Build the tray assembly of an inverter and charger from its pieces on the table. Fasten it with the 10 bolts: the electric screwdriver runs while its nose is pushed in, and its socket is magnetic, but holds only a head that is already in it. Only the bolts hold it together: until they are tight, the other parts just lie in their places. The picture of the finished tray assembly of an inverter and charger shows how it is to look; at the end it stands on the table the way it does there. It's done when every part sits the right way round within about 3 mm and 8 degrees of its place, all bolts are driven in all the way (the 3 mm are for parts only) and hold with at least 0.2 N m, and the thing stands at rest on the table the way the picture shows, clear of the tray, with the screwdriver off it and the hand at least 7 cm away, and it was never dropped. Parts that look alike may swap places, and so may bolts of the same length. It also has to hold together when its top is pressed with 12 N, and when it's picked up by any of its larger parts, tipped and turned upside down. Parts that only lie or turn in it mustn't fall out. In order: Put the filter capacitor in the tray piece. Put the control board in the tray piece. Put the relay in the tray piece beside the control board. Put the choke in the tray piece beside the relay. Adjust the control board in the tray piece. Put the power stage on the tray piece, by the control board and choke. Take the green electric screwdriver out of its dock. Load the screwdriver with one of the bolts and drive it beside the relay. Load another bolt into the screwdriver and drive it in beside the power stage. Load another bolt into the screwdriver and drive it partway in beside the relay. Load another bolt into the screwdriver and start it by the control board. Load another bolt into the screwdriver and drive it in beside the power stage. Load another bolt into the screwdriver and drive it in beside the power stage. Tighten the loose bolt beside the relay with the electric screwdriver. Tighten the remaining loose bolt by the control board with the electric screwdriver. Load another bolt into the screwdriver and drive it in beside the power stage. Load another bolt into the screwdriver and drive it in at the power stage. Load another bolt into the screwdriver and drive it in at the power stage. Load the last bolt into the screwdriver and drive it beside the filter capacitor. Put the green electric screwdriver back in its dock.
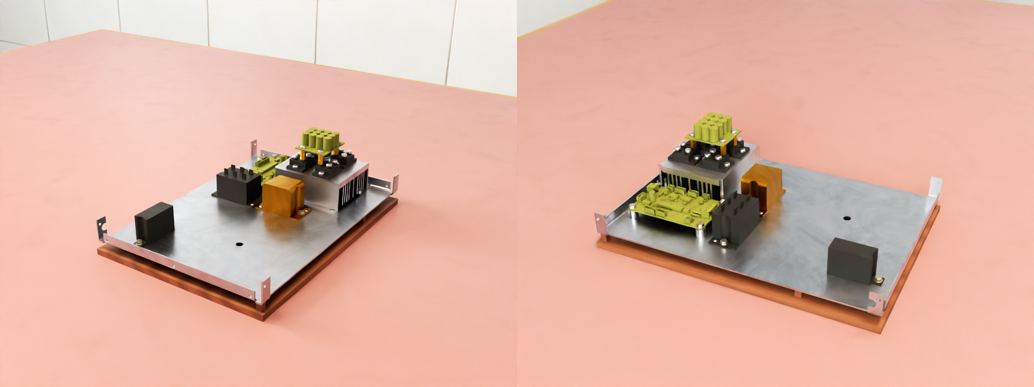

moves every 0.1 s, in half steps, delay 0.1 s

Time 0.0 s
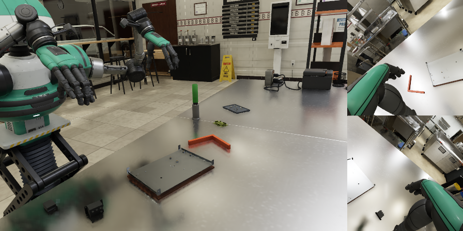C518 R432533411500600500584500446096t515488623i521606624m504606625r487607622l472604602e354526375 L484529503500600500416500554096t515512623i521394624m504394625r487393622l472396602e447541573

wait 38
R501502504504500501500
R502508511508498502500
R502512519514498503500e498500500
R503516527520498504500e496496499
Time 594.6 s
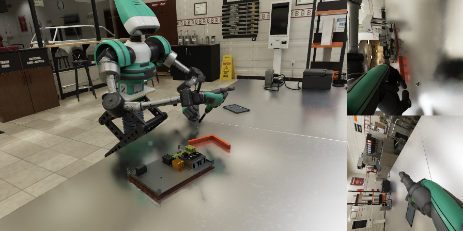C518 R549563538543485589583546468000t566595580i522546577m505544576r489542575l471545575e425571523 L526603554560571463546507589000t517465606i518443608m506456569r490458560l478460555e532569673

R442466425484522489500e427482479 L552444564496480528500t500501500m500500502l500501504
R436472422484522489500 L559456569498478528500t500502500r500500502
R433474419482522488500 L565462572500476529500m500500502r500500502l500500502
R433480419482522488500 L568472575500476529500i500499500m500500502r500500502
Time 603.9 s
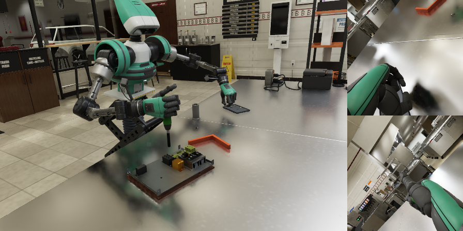C518 R501554474588495548547490412000t566595580i522546577m505544576r489541575l471545575e391577533 L567609602500600500473500596005t517467606i518439608m507456574r490459566l478461559e533553705

L432504421500524500500e516522442
L430502421500524500500
L432502421500524500500
L430500421498524500500
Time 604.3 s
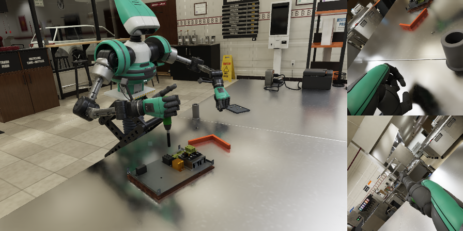C518 R501554474588495548547490412000t566595580i522546577m505544576r489541575l471545575e391577532 L553610585500600500490500600005t517467606i518439608m507456574r490459566l478461559e536557692

L430502423500524500500t500499500i500501500
L432500421500524500500
L435498419498524500500e500508420
L435500419498524502500
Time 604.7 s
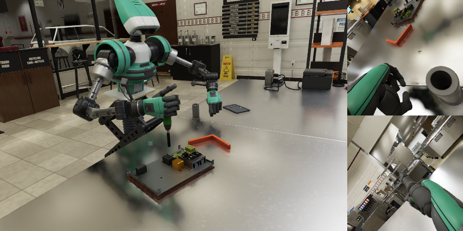C518 R501554474588495548547490412000t566595580i522546577m505544576r489541575l471545575e391577532 L539610569500600501508499600004t517466606i518439608m507456574r490459566l478461559e537561676

L435498419498524500500
L439498428500522500500
L447496438500518500500
L460498455500514500500
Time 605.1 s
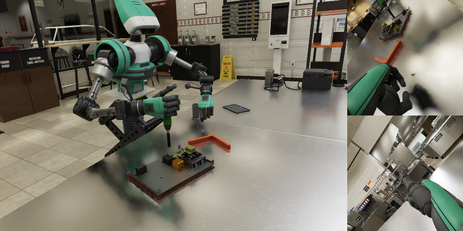C518 R501554474588495548547490412000t566595580i522546577m505544576r489541575l471545575e391577532 L528610554500600501522499598003t517466606i518439608m507456574r490459566l478461559e535562660

L471500470498510500500
L487500485
hold
hold
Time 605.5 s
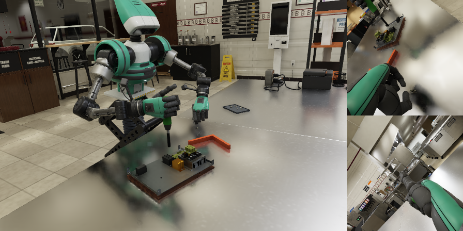C518 R501554474588495548547490412000t566595580i522546577m505544576r489541575l471545575e391577532 L524610549500600500528500596003t517466606i518439608m507456574r490459566l478461559e533562655

hold
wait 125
L500498500500502500500
L502498498500506500500
L503498496500508500500
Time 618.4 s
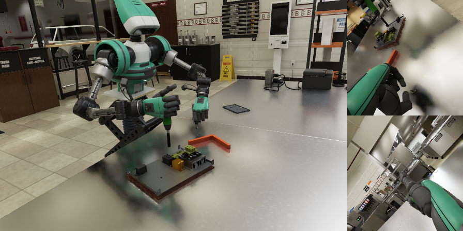C518 R501554474588495548547490412000t566595580i522546577m505544576r489541575l471545575e391577532 L524610549500600500529500596003t517466606i518439608m507456574r490459566l478461559e533562655

L505498497500510500500
L505498497500510500500
L504498499500508500500
L502500500500506500500
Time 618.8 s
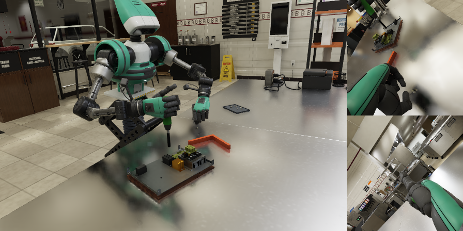C518 R501554474588495548547490412000t566595580i522546577m505544576r489541575l471545575e391577532 L525610548500600500536500593003t517466606i518439608m507456574r490459566l478461559e533562653

hold
L500498500
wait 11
L500500502
L497504504
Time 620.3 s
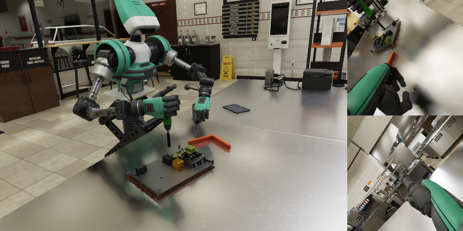C518 R501554474588495548547490412000t566595580i522546577m505544576r489541575l471545575e391577532 L525610548500600500537500593003t517466606i518439608m507456574r490459566l478461559e533561653

L493510505
L489518504
L485524505
L487524503
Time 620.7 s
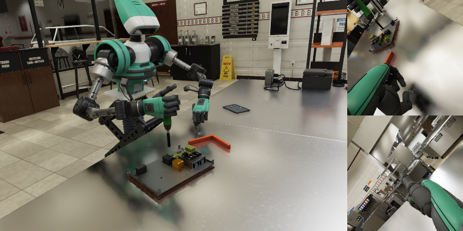C518 R501554474588495548547490412000t566595580i522546577m505544576r489541575l471545575e391577532 L523614549500600500537500593003t517466606i518439608m507456574r490459566l478461559e532563654

L493518503
L498512502
L500510500
L500506500
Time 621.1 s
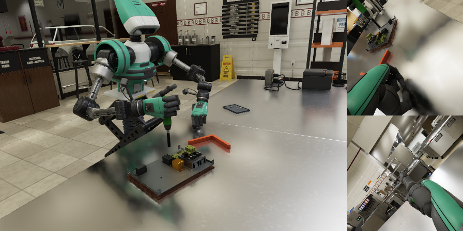C518 R501554474588495548547490412000t566595580i522546577m505544576r489541575l471545575e391577532 L522617549500600500537500593003t517466606i518439608m507456574r490459566l478461559e531565654

hold
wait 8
L500502500
hold
hold
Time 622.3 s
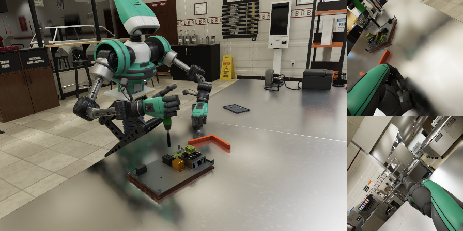C518 R501554474588495548547490412000t566595580i522546577m505544576r489541575l471545575e391577532 L522618549500600500537500593003t517466606i518439608m507456574r490459566l478461559e531565654

L500502502
hold
L500498500
hold
hold
L500500502
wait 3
Li500500499
Li500502500
Lt500496500i500505500
hold
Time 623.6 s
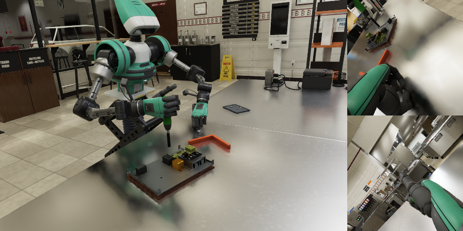C518 R501554474588495548547490412000t566595580i522546577m505544576r489541575l471545575e391577532 L522618549500600500537500593002t517465606i518441608m507456574r490459566l478461559e531565654

Li500505500
L500500502t500498500i500505500
Li500505500
Lt500498500i500503500
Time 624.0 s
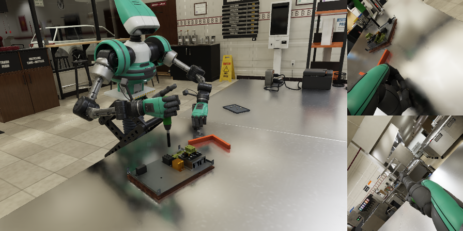C518 R501554474588495548547490412000t566595580i522546577m505544576r489541575l471545575e391577532 L522618549500600500537500593000t517462606i519447608m507456574r490459566l478461559e531565654

Lt500496500
Lt500496500
Lt500499499i500502499
L500498500t501498497i501505497m500500497r500500497l501499498
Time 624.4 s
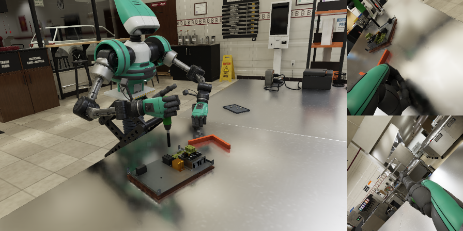C518 R501554474588495548547490413000t566595580i522546577m505544576r489541575l471545575e391577532 L522618549500600500537500593000t517460607i519448609m507456574r490459566l478461559e531565654

hold
L500496500t501497498m500500497r500500497l501500497
L500492500m500500497r500500497l500500498
L500488500m500500497l500500498
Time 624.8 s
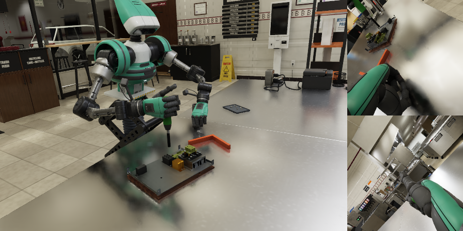C518 R501554474588495548547490412000t566595580i522546577m505544576r489541575l471545575e391577532 L522617549500600500537500593000t518462606i519449608m507456570r490459562l479461556e531565654

L498490500m500500497r500500497l500500498
Lm500500497r500499498l500499498
Lr500499498
Ll500499499
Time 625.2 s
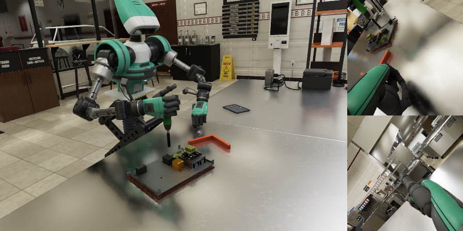C518 R501554474588495548547490412000t566595580i522546577m505544576r489541575l471545575e391577532 L522616549500600500537500593000t518462606i519449608m507456566r490459559l478459553e532564654

Lr500499499
hold
Lm500499499
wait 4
R502496502500498502500 L500498502
R509494508504496503500 L500494502498500498500
R519492518507490506500 L500492502495502493500
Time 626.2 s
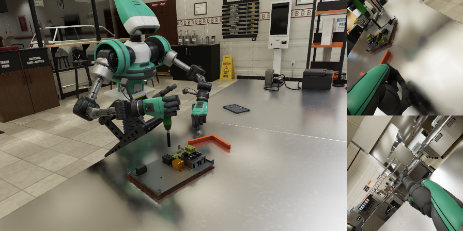C518 R502554474587495549548490413000t566595580i522546577m505544576r489541575l471545575e391576532 L522616549500600500537500593000t518462606i519449608m507455565r490458558l478459553e532564654

R533490537511484508500 L500490502491504486500
R548490555514478513500 L498490502486506477500
R561494570518476514500 L497494504481508463500
R570496577520474514500 L493498503474510456500
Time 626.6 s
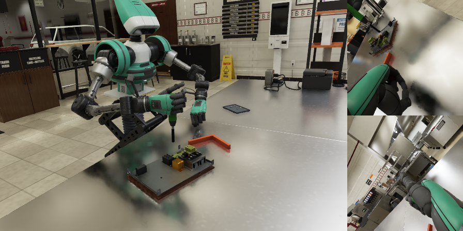C518 R511552485579495561561504421000t566595580i522546577m505544576r489541575l471545575e393571527 L522614549517598490541502591000t518462606i519449608m507455565r490458558l478459553e533564658

R571500582518476514500e525472468 L493502503471510451500
R569502583515476515500 L494504501471510449500t500496499
R566506585516476513500 L494504501474510448500
R567508583518478514500 L496506501477510452500
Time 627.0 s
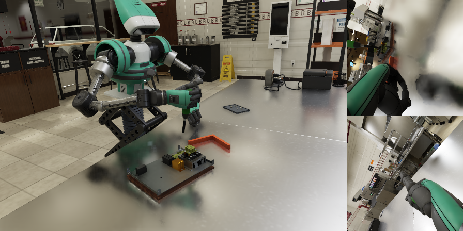C518 R524553501569494572572518433000t566595580i522546577m505544576r489541575l471545575e400568521 L523614548545585473548503588000t518461606i519449608m507455565r490458558l478459553e531569664

R567510581518478514500 L498508502481508462500t500496498
R565512581516478513500 L500510500486504471500
R563518582516478513500e560504496 L498510500491502482500
R563524582516478513500 L498508500498502491500
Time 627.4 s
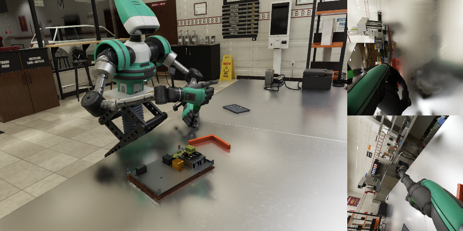C518 R537556518557489581579532448000t566595580i522546577m505544576r489541575l471545575e412569520 L523615548563567461552501585000t518461607i519449608m507455565r490458558l478459553e527574667

R563532584516478513500
R563538584516478513500
R558542577514478513500
R546542566514480511500
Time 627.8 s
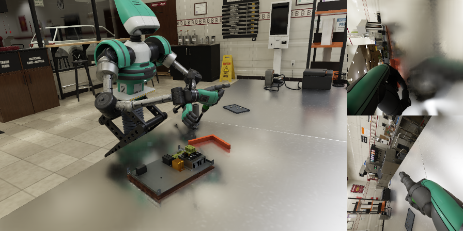C518 R549563536544483588583545466000t566595580i522546577m505544576r489541575l471545575e427572524 L523616547564566461553500585000t518461607i519449608m507455565r490458558l478459553e527574667

R527540550511486508500e537508518
R507534534507490507500 L500500500
R494520519 L500500500498500500500
R492510511
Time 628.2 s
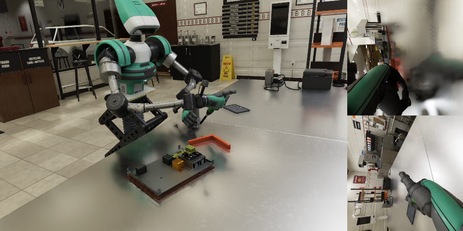C518 R553570546536479591583551478000t566595580i522546577m505544576r489541575l471545575e432574528 L523616547564566461553500585000t518461607i519449608m507455565r490458558l478459553e527574667

R495502505
hold
hold
hold
hold
